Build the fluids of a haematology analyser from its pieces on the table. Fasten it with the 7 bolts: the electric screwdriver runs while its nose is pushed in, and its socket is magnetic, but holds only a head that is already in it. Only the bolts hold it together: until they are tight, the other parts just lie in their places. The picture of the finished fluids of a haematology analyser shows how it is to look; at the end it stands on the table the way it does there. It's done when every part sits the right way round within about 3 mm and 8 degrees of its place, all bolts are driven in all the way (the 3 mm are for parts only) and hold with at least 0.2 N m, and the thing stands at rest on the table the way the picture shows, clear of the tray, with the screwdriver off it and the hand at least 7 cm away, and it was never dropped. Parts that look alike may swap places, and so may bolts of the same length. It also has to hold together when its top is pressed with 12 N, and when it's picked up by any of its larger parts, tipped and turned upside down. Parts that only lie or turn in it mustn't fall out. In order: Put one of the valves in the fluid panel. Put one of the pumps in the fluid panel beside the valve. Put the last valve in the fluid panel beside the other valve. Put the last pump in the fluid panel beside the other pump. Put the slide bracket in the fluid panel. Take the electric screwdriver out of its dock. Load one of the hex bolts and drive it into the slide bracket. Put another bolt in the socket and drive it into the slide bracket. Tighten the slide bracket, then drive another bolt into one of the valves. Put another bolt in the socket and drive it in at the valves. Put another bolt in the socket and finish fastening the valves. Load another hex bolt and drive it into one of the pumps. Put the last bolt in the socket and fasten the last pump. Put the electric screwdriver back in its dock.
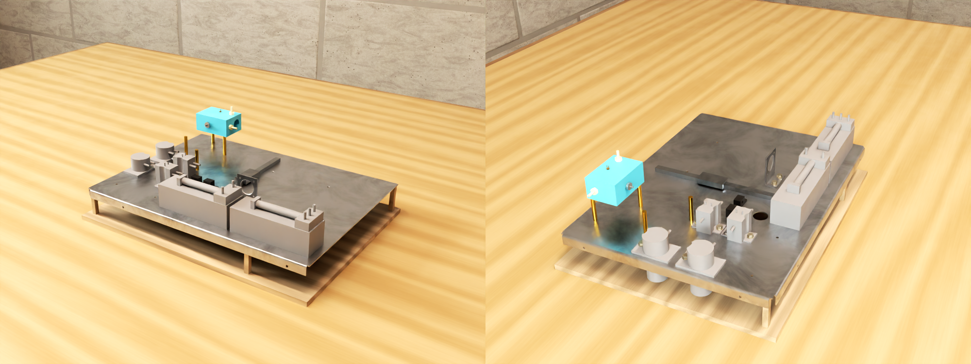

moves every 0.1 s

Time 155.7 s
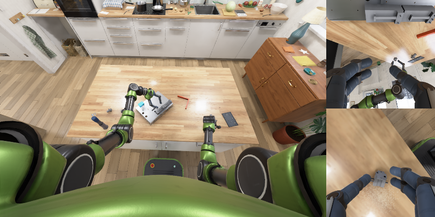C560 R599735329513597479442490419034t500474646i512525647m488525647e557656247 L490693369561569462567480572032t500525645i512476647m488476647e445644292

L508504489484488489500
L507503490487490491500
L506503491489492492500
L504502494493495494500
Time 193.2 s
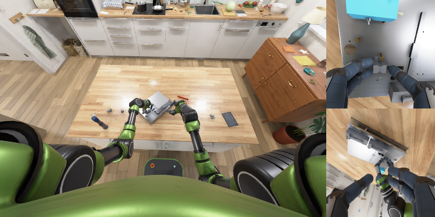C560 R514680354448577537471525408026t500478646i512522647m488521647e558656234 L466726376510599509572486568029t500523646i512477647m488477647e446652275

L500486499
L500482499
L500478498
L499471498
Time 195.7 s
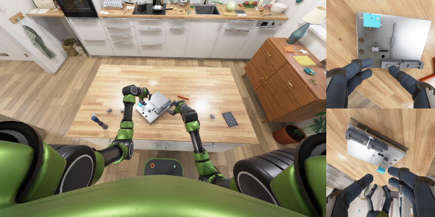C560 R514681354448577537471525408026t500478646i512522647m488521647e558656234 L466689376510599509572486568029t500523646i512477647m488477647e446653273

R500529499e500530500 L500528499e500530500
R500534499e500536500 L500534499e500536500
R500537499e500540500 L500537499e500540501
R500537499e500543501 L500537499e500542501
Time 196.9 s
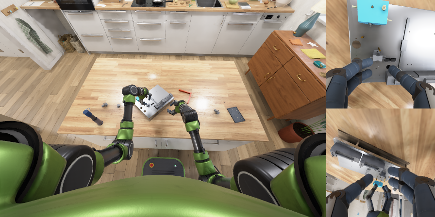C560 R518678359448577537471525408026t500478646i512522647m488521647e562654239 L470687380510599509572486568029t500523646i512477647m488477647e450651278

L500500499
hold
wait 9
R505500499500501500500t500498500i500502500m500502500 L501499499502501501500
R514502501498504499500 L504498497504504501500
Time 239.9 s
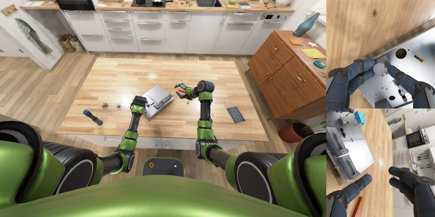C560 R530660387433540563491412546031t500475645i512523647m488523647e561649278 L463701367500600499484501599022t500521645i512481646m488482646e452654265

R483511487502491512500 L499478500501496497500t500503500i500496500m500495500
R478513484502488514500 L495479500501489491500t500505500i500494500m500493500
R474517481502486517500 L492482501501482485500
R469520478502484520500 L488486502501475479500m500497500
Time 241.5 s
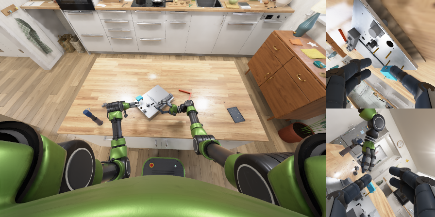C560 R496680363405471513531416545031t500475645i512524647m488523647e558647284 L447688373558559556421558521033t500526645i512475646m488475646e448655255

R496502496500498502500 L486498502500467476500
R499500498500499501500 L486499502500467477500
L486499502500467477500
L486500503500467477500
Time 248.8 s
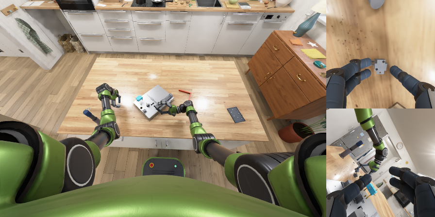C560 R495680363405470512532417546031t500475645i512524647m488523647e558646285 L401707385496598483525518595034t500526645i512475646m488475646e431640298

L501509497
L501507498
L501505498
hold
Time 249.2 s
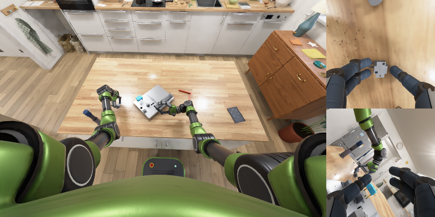C560 R495680363405470512532417546031t500475645i512524647m488523647e558646285 L401710385496599484526517595034t500526645i512475646m488475646e431640297

L500501499
hold
Lt500495500i500506500m500506500
Lt500491500i500508500m500508500
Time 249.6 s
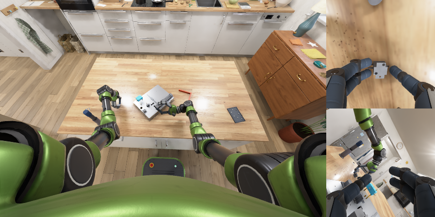C560 R495680363405470512532417546031t500475645i512524647m488523647e558646285 L401711385496599484526517595030t500524645i512477646m488477647e431640297

Lt500497499i500502499m500502499
Lt500495499i500504499m500504499
Lt500495499i500504499m500504499
Lt500495499
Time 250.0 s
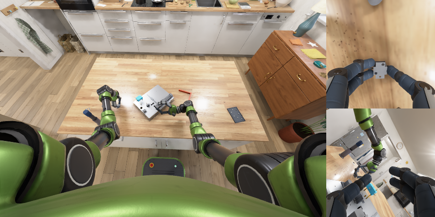C560 R495680363405470512532417546031t500475645i512524647m488523647e558646285 L401711385496599484526517595020t500518645i512482646m488481646e431640297

L501499499
Lm500504499
L501498499
L501495499
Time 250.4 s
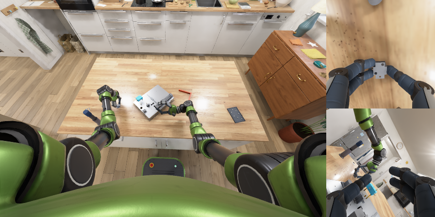C560 R495680363405470512532417546031t500475645i512524647m488523647e558646285 L401710385496599484526517595019t500518645i512482646m488481646e431640297

L501491499
L501486499
L501483498
L500483498
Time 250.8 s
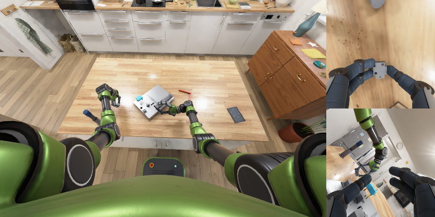C560 R495680363405470512532417546031t500475645i512524647m488523647e558646285 L401706385496599484526517595019t500518645i512482646m488481646e431641297

L500487498
L500492499
hold
hold
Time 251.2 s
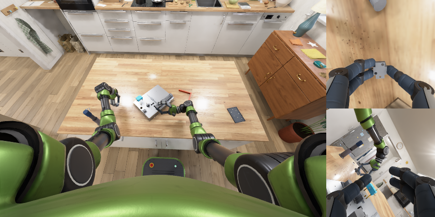C560 R495680363405470512532417546031t500475645i512524647m488523647e558646285 L401704385496599484526517595019t500518645i512482646m488481646e431641296

hold
hold
Lm500505499
hold
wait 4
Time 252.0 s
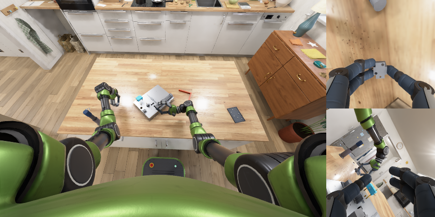C560 R495680363405470512532417546031t500475645i512524647m488523647e558646285 L401704385496599484526517595019t500518645i512483646m488482646e431641296

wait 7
R501495499 L506495497501501498500
R501488499 L513489495503504494500
R501486499 L522483493505506489500
L528478491507508485500
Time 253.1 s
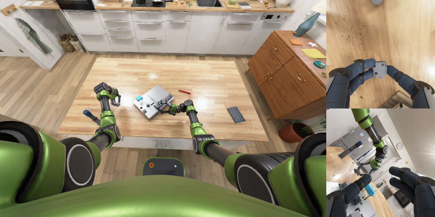C560 R495678363405470512532417546031t500475645i512524647m488523647e558647284 L405701384501599486530513595019t500518645i512483646m488482646e432642294

R500495499 L535473489508511482500
L542469487510513478500
L547466486511514476500
R501499499 L549464485511515474500
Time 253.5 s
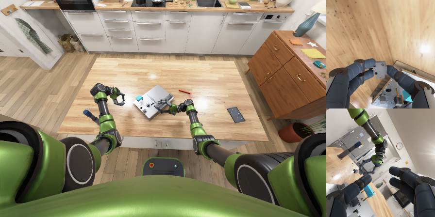C560 R495677363405470512532417546031t500475645i512524647m488523647e558647284 L418691380523597496544493590019t500518645i512483646m488482646e433646288

L549464485511515474500
L549464485511515473500
L550465485512515473500
L550464485512515473500
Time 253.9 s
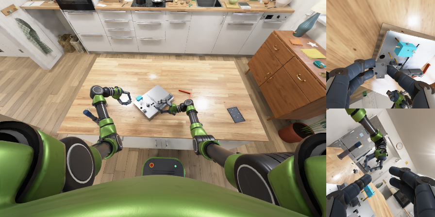C560 R495677363405470512532417546031t500475645i512524647m488523647e558647284 L436679376551586502553467578019t500518645i512483646m488482646e435648283

L550464485512515473500
L550464486512515473500
L550465486511515473500
L550466487511515474500
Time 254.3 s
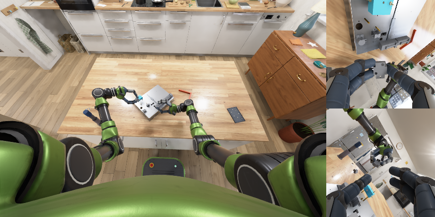C560 R495677363405470512532417546031t500475645i512524647m488523647e558647284 L454666371575566502551440562019t500518645i512483646m488482646e437649280

L547468488510514476500
L542471490510513478500
L535476491508511481500
L529480492507509484500
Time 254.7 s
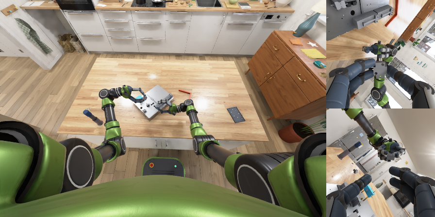C560 R495677363405470512532417546031t500475645i512524647m488523647e558647284 L469656368589544495541422546019t500518645i512483646m488482646e439650280

L524483493505507487500
L521485494505506489500
L516489495504505491500
Lm500505498
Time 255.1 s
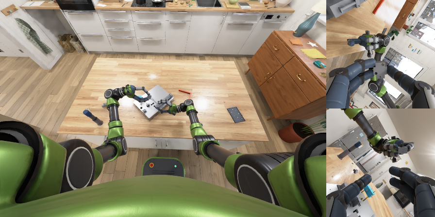C560 R495677363405470512532417546031t500475645i512524647m488523647e558647284 L477650366594532490533414538019t500518645i512483646m488482646e441650281

hold
hold
hold
hold
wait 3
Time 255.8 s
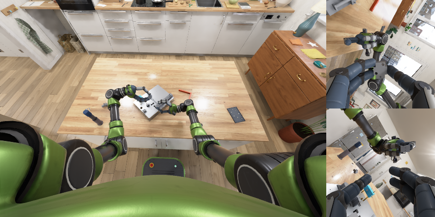C560 R495677363405470512532417546031t500475645i512524647m488523647e558647284 L477650366595530490532413537019t500518645i512483646m488482646e441649281

B500504500
B500512500
L499499499 B500521500
B500529500
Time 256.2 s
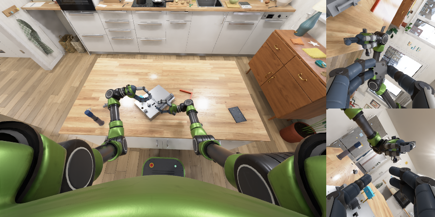C560 R490676362406470513533417545031t500475645i512524647m488523647e551647282 L472649365594531489533413537019t500518645i512483646m488482646e434649281

B500537500
B500545500
B500551500
B500555500
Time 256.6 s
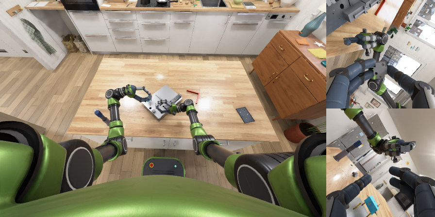C560 R490678357405470512532417545031t500475645i512524647m488523647e551649278 L472651360595530489532413537019t500518645i512483646m488482646e434651276

R499499499 B500560500
B500564500
B500566500
B500567500
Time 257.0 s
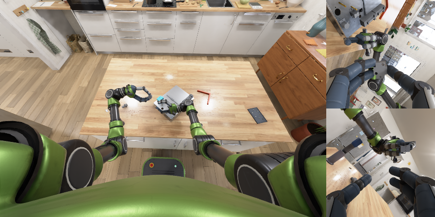C560 R489678360405470512532417545031t500475645i512524647m488523647e551648280 L471651362595530489532413537019t500518645i512483646m488482646e434651278

B500567500
B500566500
B500564500
B500561500
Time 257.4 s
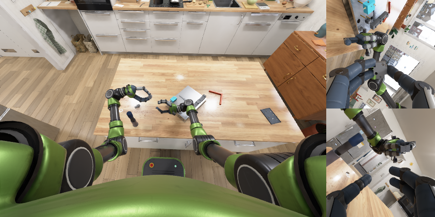C560 R488676360405470512532417545031t500475645i512524647m488523647e550647280 L470649363595530489532413537019t500518645i512483646m488482646e433649278

B500557500
B500552500
B500545500
B500538500
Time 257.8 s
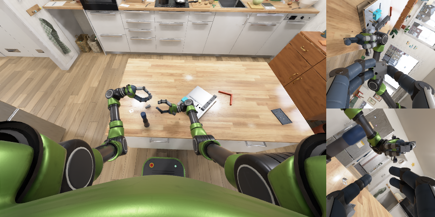C560 R494677360405470513532417545031t500475645i512524647m488523647e556647280 L476650363595530489532413537019t500518645i512483646m488482646e440649279

B500531500
B500523500
B500514500
hold
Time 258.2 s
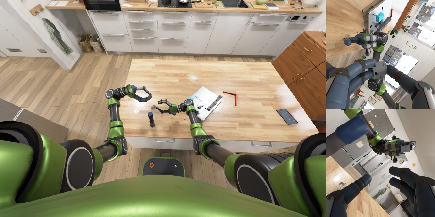C560 R491680356405470512532417545031t500475645i512524647m488523647e554651276 L474654359595530489532413537019t500518645i512483646m488482646e437653274

hold
hold
hold
hold
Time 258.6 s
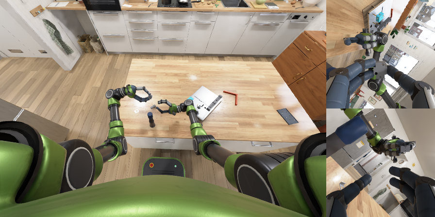C560 R493678360405470512532417545031t500475645i512524647m488523647e555648280 L475651362595530489532413537019t500518645i512483646m488482646e438651278

hold
hold
hold
hold
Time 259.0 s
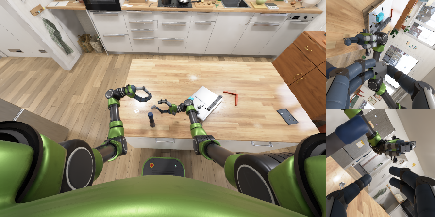C560 R491680356405470512532417545031t500475645i512524647m488523647e553651277 L473654359595530489532413537019t500518645i512483646m488482646e437653274

hold
hold
hold
hold
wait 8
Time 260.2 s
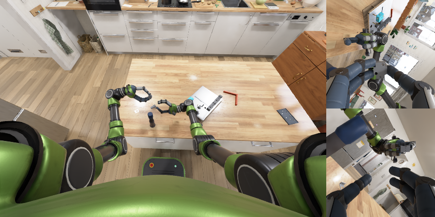C560 R491680356405470512532417545031t500475645i512524647m488523647e553651277 L473654359595530489532413537019t500518645i512483646m488482646e437653274

R501494499 L500502499
R501485499 L500508499
R501475499 L500513500
R502467499 L500516499
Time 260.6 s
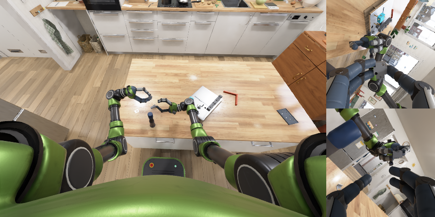C560 R491675356405470512532417545031t500475645i512524647m488523647e553652275 L473657359595530489532413537019t500518645i512483646m488482646e436653275

R499467500 L500514499
R493472501
R486480501
R482487501
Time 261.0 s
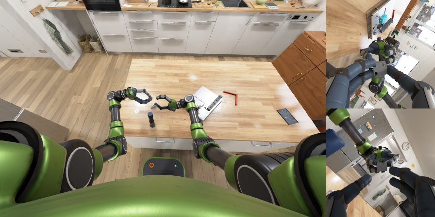C560 R490663360405470512532417545031t500475645i512524647m488523647e555650276 L475657363595530489532413537019t500518645i512483646m488482646e438650278

R484492501
hold
hold
L501500499
R500499499
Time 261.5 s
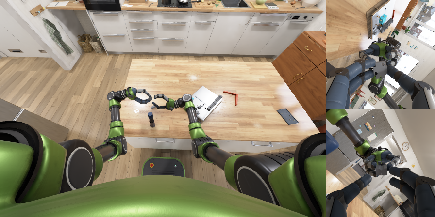C560 R485665357405470512532417545031t500475645i512524647m488523647e552652273 L473660359595530489532413537019t500518645i512483646m488482646e436653275

hold
hold
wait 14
R500498498499500500500
R498497498498500500500
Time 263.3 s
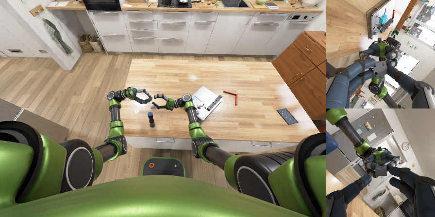C560 R485664357405470513532417546031t500475645i512524647m488523647e552652273 L473660359595530489532413537019t500518645i512483646m488482646e436653275

R496496498498500500500
R493495499
R491495500
R490496500
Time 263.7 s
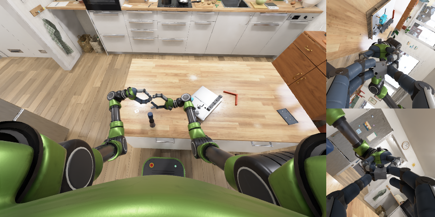C560 R483663357405470513532418547031t500475645i512524647m488523647e551652273 L473660359595530489532413537019t500518645i512483646m488482646e436653275

R492497500
R494498500
R497498500
hold
